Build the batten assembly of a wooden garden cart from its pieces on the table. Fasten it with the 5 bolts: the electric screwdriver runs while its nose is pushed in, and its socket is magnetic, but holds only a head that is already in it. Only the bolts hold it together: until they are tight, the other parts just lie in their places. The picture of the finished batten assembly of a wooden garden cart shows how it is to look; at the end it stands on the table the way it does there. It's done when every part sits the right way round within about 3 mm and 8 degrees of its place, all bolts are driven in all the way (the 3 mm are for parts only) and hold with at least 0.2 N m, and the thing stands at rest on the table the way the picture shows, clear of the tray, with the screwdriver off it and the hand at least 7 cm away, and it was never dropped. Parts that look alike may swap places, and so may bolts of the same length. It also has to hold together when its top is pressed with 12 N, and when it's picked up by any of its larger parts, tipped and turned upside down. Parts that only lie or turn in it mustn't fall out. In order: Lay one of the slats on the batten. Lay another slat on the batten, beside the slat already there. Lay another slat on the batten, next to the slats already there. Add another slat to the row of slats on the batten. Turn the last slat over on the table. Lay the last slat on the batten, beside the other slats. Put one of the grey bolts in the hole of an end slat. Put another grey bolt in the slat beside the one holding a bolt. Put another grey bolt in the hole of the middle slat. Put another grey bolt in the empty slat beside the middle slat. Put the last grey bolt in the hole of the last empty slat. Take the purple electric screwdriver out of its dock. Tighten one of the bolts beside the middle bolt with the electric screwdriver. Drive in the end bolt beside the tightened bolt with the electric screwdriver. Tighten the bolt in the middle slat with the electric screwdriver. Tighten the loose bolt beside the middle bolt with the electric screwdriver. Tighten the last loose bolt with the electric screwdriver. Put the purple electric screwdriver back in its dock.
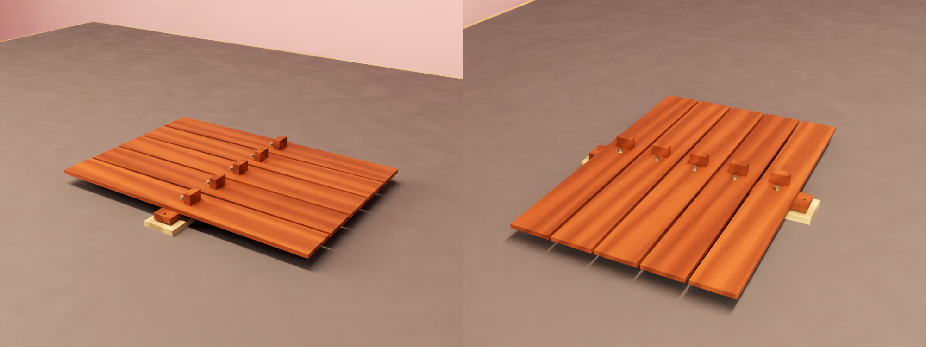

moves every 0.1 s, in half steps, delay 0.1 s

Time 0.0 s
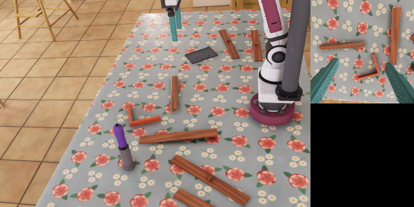C540 R497653523497600499478498402080

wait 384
R502506493500494500460
R504520475500480500460
R508538452500464500460
R510552434500448497463
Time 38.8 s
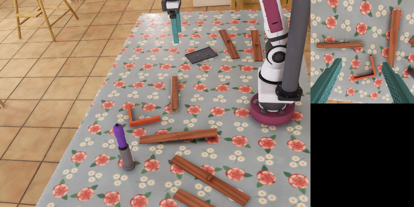C540 R498657518497600499492499400054

R513560423500438497500
R513564417499434499500
R514566414499432499500
R514566414499432499500
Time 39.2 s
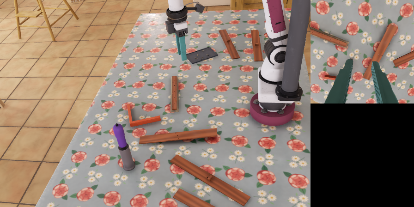C540 R501670501500600499536499407032

R514566414499434499500
R514566414499434499500
R514568414499432499500
R514568414499432499500
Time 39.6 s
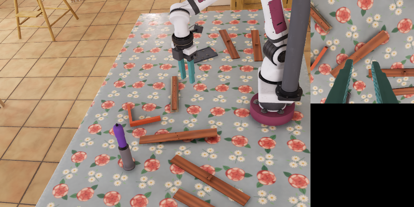C540 R504684484501600500575499434032

R512568416499434499500
R512568416499434499500
R514566414499432499500
R515566416499432501500
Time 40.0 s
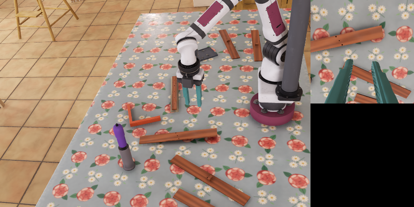C540 R507698468503600502597498476032

R514566414499434501500
R514566414499434499500
R512566413499432499500
R512568413499432501500
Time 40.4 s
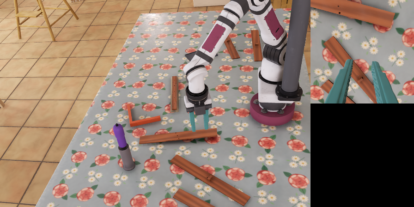C540 R510711451502600504597497522032

R512568413499432501500
R514566414499434501500
R512566421499440501500
R510564440496454501500
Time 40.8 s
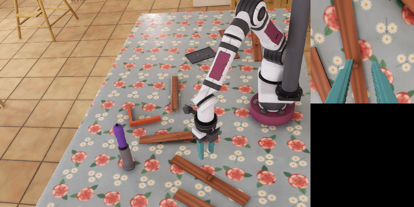C540 R513725435499600506577497563032

R505560461496468501500
R501546480
R499530493499494501500
R499514499
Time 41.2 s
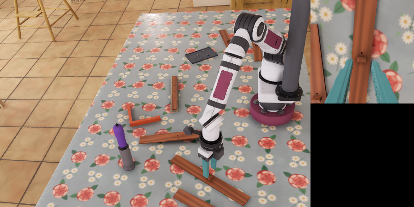C540 R513735430498600505567498574032

hold
hold
R499500499
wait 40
R500502500
R500514500
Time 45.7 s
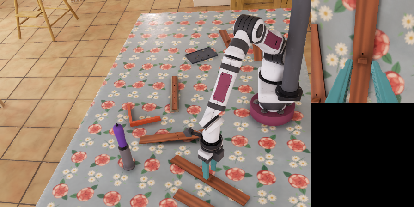C540 R513736429498600504567498574032

R500526500
R500532500
R501530501
R500522500
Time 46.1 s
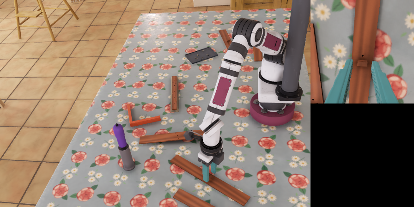C540 R513741429498600504567498574032

R500516500
hold
hold
hold
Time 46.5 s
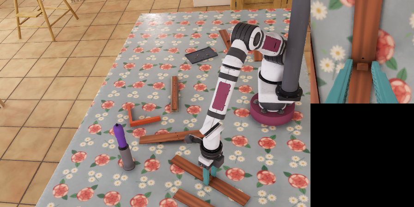C540 R513743429498600504567498574032

R501502501500500500468
hold
hold
R500502500
hold
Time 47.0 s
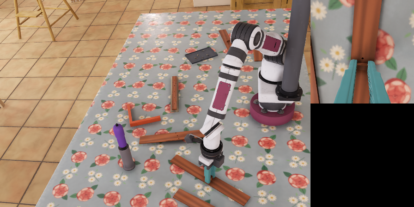C540 R513743430498600504567499574017

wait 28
R500496500
R500474500
R498448504500504500500
R492436527500518500500
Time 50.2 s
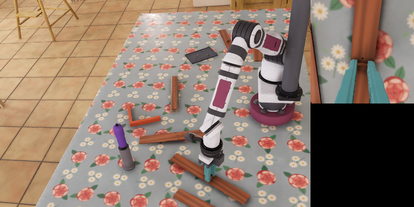C540 R513738430497600504568499573017

R485440552501536499500
R478464577501552499500
R473486592501562499500
R470498601501568499500
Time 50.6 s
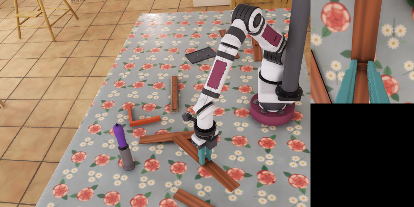C540 R509730443500600503588499548017

R472500602503568500500
R472498602503568500500
R473498601503570500500
R472498599503570500500
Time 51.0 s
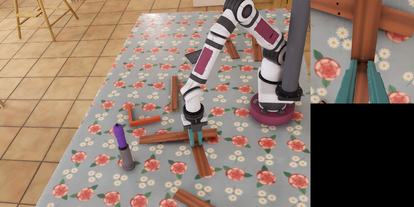C540 R504730463502600503600498501017

R472500599503568500500
R470500601503568500500
R470500601504568502500
R469500602504568502500
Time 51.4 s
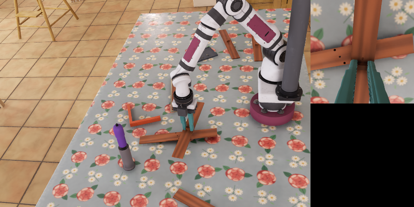C540 R498729483504600502589498454017

R470500601503568500500
R472500602503570500500
R472498602503570500500
R472498602503568500500
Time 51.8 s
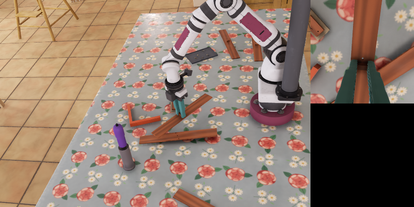C540 R491729503505600500557498418017

R472500602503568500500
R472500602503568500500
R472502596503566500500
R477516581503554500500
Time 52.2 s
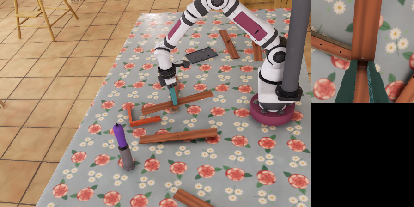C540 R485729522505600498513497401017

R482532560503540500500
R490536534503522500500
R495532513
R498520504501502501500
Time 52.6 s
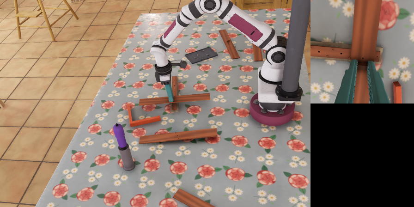C540 R483736530505600498495499400017

R500508500
R500500500
hold
hold
hold
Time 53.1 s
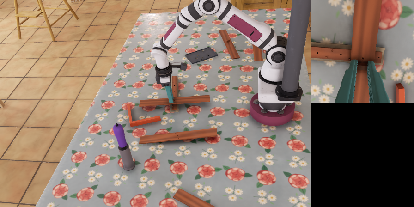C540 R483737531505600498495499400017

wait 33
R500502500
R497508497
R499514496
R500514497
R501510499
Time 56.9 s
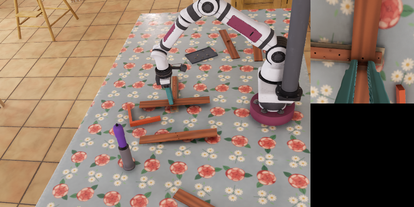C540 R483739530505600499495499400017

R500508500
R500506500
hold
hold
R500506500
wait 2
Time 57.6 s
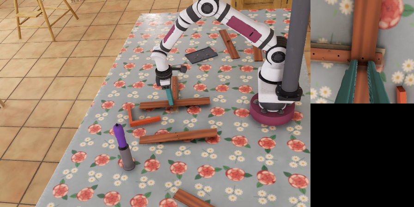C540 R483739530505600499494499400017

hold
hold
hold
hold
hold
hold
hold
hold
R501504501
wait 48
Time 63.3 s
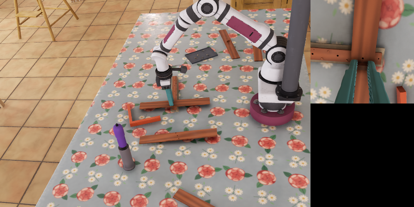C540 R482740530505600498494499400017

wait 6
R500502500
R500500500500500500515
R500500500500500500512
hold
hold
R500498500
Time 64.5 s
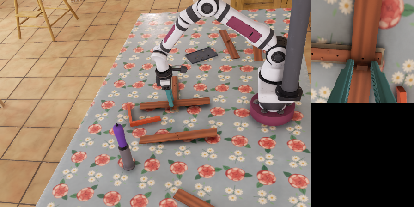C540 R482740530505600498495499400029

R500480500
R501456501500500500503
R513446518500506500500
R527448541501514501500
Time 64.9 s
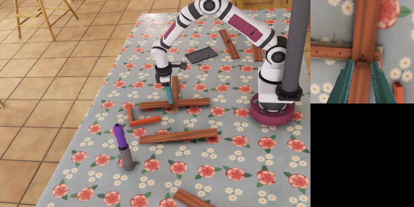C540 R483733531504600498493499400031

R544466566500522503500
R557486583500528503500
R562498595501532504500
R564502599503534503500
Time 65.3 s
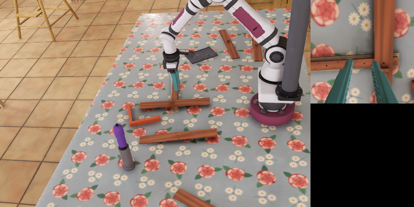C540 R493728547500600498475498403032

R564502599503534503500
R565502598503532503500
R567502599504532502500
R567502599504534502500
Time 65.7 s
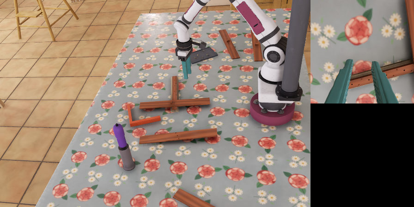C540 R506728567497600498454497412032

R567502599504534502500
R564502599506534503500
R565500600506534503500
R565498600506534500500
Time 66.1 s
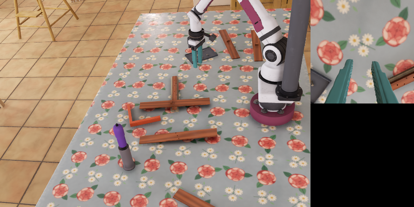C540 R519728587494600501434497425032

R568500601506534500500
R568502601507534502500
R567502599507534502500
R565500600506534500500
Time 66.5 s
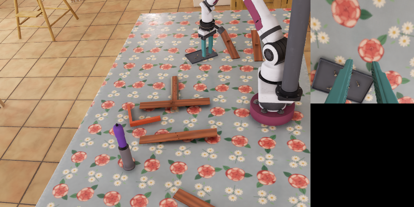C540 R532728607493600505418498443032

R565500600506534500500
R565502600507534502500
R567502599507534502500
R568502601507534502500
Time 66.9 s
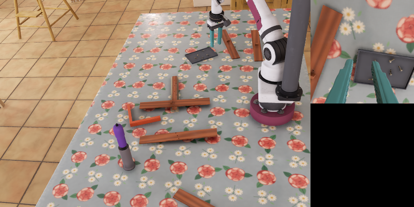C540 R545728627494599509407497464032

R567500599507534499500
R565502598507534499500
R559512587507530499500
R549526571507524499500
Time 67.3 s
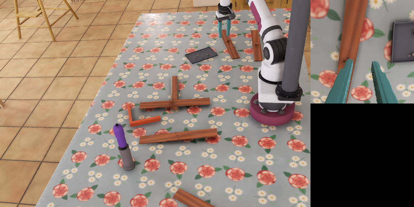C540 R558729647496599513401498485032

R531534545506516500500
R513536523
R504524510
R501510504
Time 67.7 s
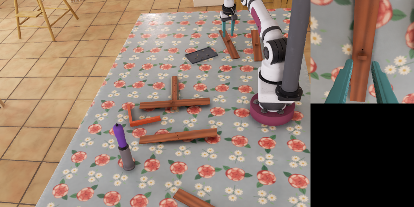C540 R562735653497599516400498492032

hold
hold
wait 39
R500502500
R500514500
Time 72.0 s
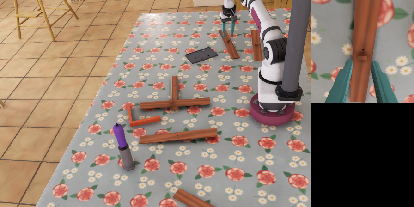C540 R562735653497599516400498492032

R501528499
R501532499
R501530499
R500522500
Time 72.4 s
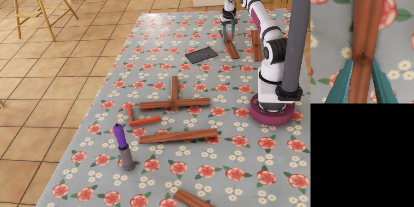C540 R562741653497599516400498492032

R500516500
hold
hold
R500502500500500500468
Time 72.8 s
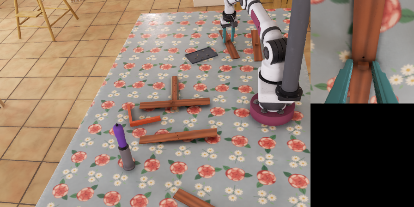C540 R562743653497599516400498492032

hold
hold
hold
hold
hold
